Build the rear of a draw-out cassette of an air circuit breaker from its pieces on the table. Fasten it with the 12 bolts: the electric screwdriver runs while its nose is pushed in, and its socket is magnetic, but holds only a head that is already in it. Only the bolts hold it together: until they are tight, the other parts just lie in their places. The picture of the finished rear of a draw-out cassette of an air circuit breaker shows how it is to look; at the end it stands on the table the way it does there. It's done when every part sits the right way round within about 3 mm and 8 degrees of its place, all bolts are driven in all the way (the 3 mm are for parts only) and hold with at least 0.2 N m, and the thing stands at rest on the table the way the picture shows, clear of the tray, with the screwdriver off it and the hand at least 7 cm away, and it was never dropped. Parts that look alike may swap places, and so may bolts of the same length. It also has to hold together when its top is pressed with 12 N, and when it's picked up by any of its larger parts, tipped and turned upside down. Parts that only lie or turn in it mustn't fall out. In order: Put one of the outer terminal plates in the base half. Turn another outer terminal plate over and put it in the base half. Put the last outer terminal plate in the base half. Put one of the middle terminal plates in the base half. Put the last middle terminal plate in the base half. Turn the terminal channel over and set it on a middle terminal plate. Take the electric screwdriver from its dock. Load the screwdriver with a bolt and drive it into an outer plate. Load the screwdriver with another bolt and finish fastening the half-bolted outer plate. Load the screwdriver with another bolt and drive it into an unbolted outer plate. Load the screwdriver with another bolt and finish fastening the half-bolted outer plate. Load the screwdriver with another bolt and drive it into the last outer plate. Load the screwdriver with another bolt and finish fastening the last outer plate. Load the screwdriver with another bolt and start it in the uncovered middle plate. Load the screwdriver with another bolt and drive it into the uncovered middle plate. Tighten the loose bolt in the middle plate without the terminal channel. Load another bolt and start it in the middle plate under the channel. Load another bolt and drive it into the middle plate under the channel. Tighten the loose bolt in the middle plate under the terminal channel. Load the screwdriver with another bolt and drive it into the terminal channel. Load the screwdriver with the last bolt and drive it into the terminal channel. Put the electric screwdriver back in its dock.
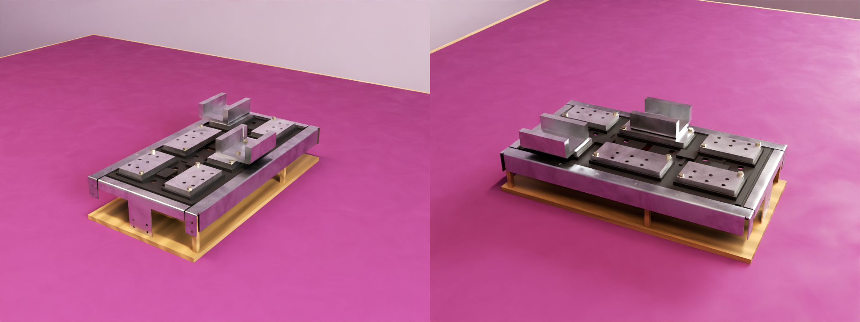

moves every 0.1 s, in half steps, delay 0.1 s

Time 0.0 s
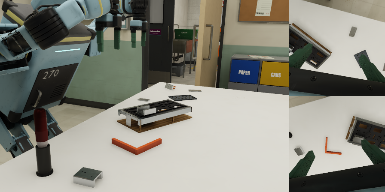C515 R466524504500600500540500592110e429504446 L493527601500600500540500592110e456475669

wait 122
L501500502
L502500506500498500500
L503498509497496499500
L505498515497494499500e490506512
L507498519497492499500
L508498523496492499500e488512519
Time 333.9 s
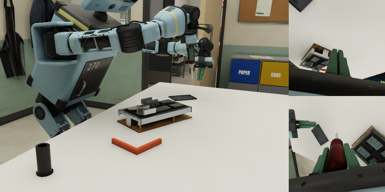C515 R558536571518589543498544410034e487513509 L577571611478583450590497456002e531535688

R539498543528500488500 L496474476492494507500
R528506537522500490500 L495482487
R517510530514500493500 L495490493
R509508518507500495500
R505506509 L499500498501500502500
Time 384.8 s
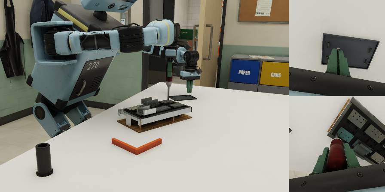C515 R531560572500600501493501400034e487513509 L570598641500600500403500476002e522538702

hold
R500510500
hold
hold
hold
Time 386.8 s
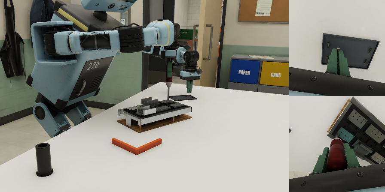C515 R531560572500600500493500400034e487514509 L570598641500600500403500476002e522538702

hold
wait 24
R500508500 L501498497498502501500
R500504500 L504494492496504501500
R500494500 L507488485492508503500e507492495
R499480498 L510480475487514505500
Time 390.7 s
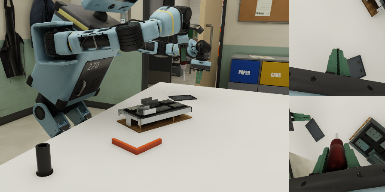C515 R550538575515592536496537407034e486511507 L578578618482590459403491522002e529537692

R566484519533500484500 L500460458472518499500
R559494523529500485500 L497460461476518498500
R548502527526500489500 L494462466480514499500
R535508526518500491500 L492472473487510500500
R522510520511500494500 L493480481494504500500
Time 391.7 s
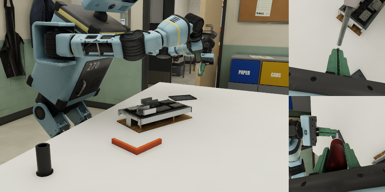C515 R567538583527575561503563422034e488520513 L577564605475578442408500540002e532538685

R500498500502500499500
hold
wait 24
L499496496
L497492491
L497492491
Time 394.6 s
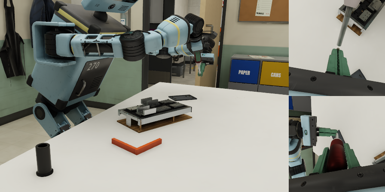C515 R568538583527574561503563422034e488520513 L577564605475578442408500540002e532538685

L498494494
L499496496
L499496498
L499496498
R499500503 L499496498
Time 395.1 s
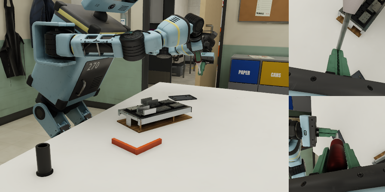C515 R567537583527574561503563422034e488520513 L576563603475578443408500540002e533537684

hold
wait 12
L499496496
L498494494
L495490493
L495488491
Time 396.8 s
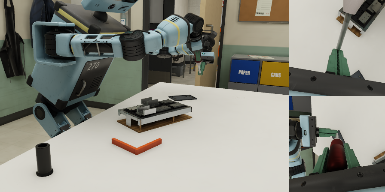C515 R567537583527574561503563422034e488520513 L576562603475578443408500540002e533537684

L495490491
hold
L499498498
L501502502
L501502502
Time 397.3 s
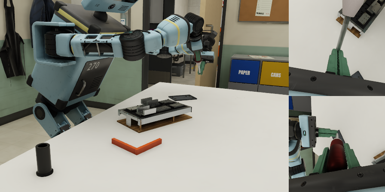C515 R567537583527574561503563422034e488520513 L576562603475579443408500540002e533537684

hold
hold
hold
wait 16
L499500498500500500515
L499500498500500500510
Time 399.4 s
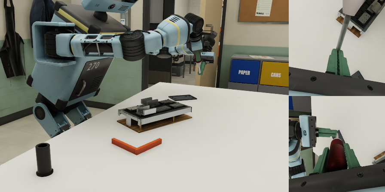C515 R567537583527574561503563422034e488520513 L576562603475578443408500540003e533537684

hold
hold
L499500503
L500494506
R499496498 L504488511
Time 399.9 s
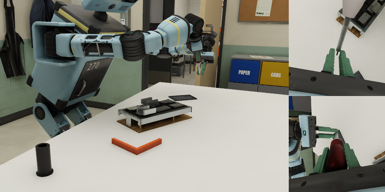C515 R567538583527574561503563422034e488520513 L576562603475578443408500540012e533537684

R498494494 L508484523504496501500
R493490487498500501500 L509482537509492501500
R482486474493500505500 L506486551515490501500
R469484460489500506500 L501498563520486503500
R453486445484500508500 L495514570524480502500
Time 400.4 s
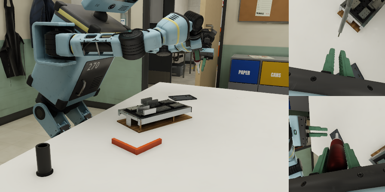C515 R565535579525577559502560420034e488519511 L577558613478583448406496534012e532534687

R442492432480500509500 L490526572526478501500
R435496425478500510500 L484538569528478501500e474488547
R431504425476500511500 L482546568528476501500
R429508426474500511500 L481550566527476499500
R425512427475500513500 L480554562527476499500
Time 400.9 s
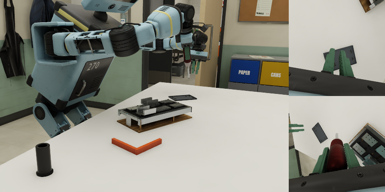C515 R549535560519589542497543410034e481514496 L573568632486593466401489511012e525531700

R426516429475500513500 L480558558527476497500
R426520429475500513500 L481560554524476496500
R424524429475498513500 L484562550523474494500
R425528431475498513500 L486562545523474494500
R428532436476500511500 L487564534521478494500
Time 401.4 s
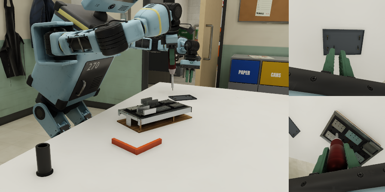C515 R529540541509598520494520402034e471512482 L568584647495599487401493485012e518532709

R435536443476500511500 L490564527519482493500
R448540455481500511500e469496473 L493556517515486495500
R463540467486500509500e474486480 L497542510509490497500
R479536478491500505500 L501530502504494499500
R489530487494500502500 L500520500
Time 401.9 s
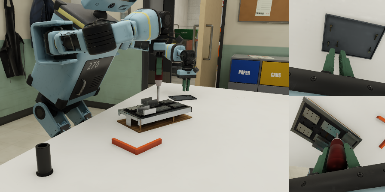C515 R515551528501600502493502400034e462511473 L566598652500600500404500470012e516534710

R496520495 L500508500
R500510500
R502504499
hold
R500498500
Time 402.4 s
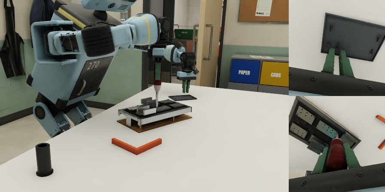C515 R515555527500600500493500400034e461513472 L566600652500600500405500470012e516535709

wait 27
L501502497
L502504493
R502500499 L502508489
R504502501 L505514485500502500500
R503504501 L505518485
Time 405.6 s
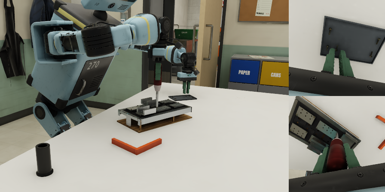C515 R515555527500600500493500400034e461513472 L567601650500600500405500470012e517536708

R502504499 L503518486
R500504500 L503514490
R500502500 L501510497
R500502500 L500506500
hold
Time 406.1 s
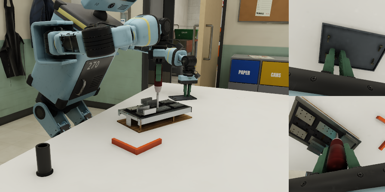C515 R515556527500600500493500400034e462514472 L568605648500600500404500471012e519538706

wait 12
R496502499
R493502498
R493500498
R498498501
R504496501 L500500500
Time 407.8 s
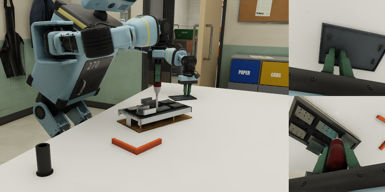C515 R514557526500600501493501400034e461514471 L568605647500600500404500471012e519538706

R511498500
R511498500
hold
R497498503
R492498507
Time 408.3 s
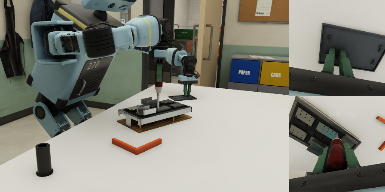C515 R516557526500600500493500400034e462514472 L568605647500600500404500471012e519538706

R492496507
R497496503
R501498496
R505500490
hold
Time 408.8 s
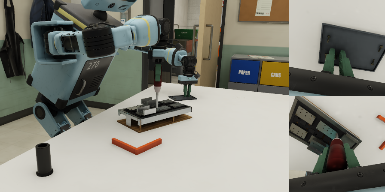C515 R515557527500600500493500400034e462514472 L568605647500600500404500471012e519538706

R500498500
hold
R499500503
hold
hold
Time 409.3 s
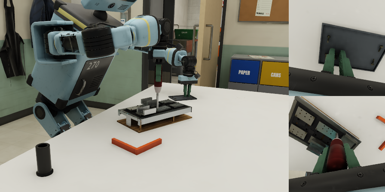C515 R515557526500600500493500400034e461514472 L568605647500600500404500471012e519538706

hold
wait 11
L500500500502500499495
R501500502
R500504500
R498508501
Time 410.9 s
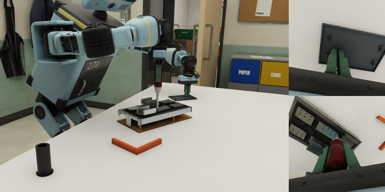C515 R515557527500600500493500400034e462514472 L568605647500600501404500471004e519538705

R500508500
R502504499 L499498503
R504504499 L499500504
L499502504
R503504501
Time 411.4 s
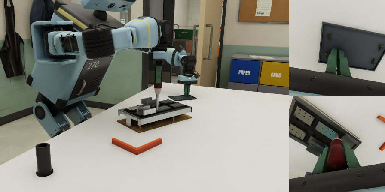C515 R515558526499600500493500400034e462515472 L568605648500600501404500471004e518538706

R499504504 L501504502
L503506501500500500495
R499502503
R497502499
R499504498
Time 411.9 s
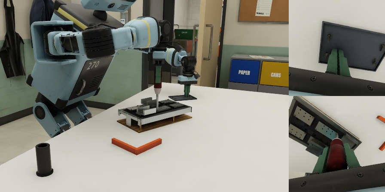C515 R515558527500600500493500400034e462515472 L568606648500600501404500471002e518538706

R501504497
R501504497
R504504499
hold
R503504501
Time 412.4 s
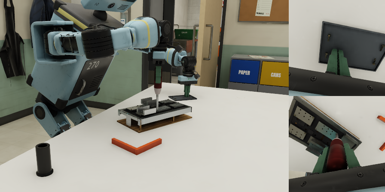C515 R515558526500600501493501400034e461515472 L568606648500600501404500471002e518538706

R501508502
R500512500
R500514500
R502512499
R503512501
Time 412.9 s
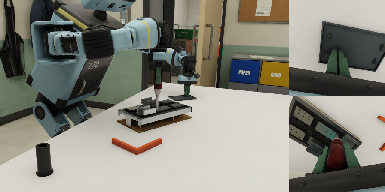C515 R515559527500600500493500400034e461516472 L568606648500600501404500471002e518538706

hold
hold
hold
hold
hold
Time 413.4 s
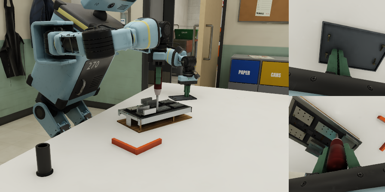C515 R515559527500600500493500400034e462516472 L568606648500600501404500471002e518538706

hold
hold
hold
hold
R500506500
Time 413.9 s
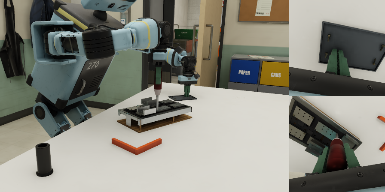C515 R515560527500600500493500400034e462516472 L568606648500600501404500471002e518538706

R500504500
R502500499
R502500499
R502500499
hold
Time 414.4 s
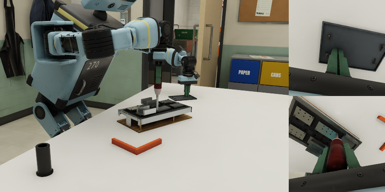C515 R515559527500600500493500400034e462516472 L568606648500600501404500471002e518538706

hold
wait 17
R501500502 L500500500
R501494502 L500494500
R501484502 L500486500
R501470502 L500476500498496501500
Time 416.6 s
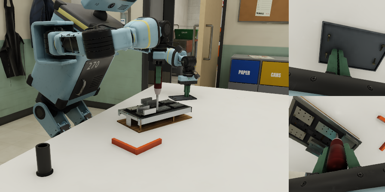C515 R515559527500600500493500400034e462515472 L568606648500600501404500471002e518538706

R504458505502500499500 L500468500497488503500
R513452512506500498500 L499466496496480506500
R526448525511500494500 L502466493496474508500
R542450540516500492500 L503470490497470510500
R557452554520500491500 L502474487496468512500
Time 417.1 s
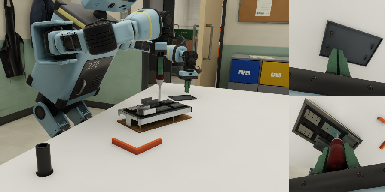C515 R518548530502600505493505400034e464511474 L568597647497600498409496458002e519536706

R572458566524500489500 L503476484496466512500
R579466574527500486500 L507478483497466510500
R580472575527500486500 L508480482498466511500
R578476576527500486500 L508480480498466511500
R579480578529500485500 L509482478498466513500
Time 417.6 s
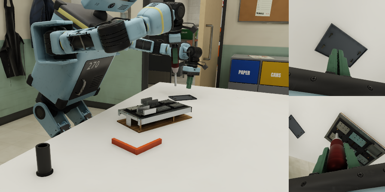C515 R537538548511596527495528404034e474510486 L569591643488599492428486432002e522536703

R580484580529500485500 L509484478498466513500
R580486580529500485500 L508484476500466513500
R577492579527502486500 L506484476500466513500
R570500577525502487500 L508486476501466515500
R557506569522500490500 L508486476501466515500
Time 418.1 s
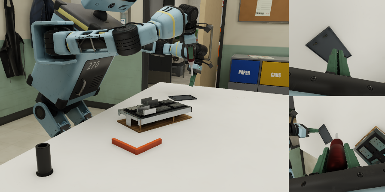C515 R558534569522584551499552415034e484514503 L572586637480597486455478413002e526537697

R541514555516500492500 L508486476501468515500
R529514539513502493500 L508486476503468516500e515494476
R514512522 L508486474503468516500
R505508509 L508486474503468516500
L508486474504468518500
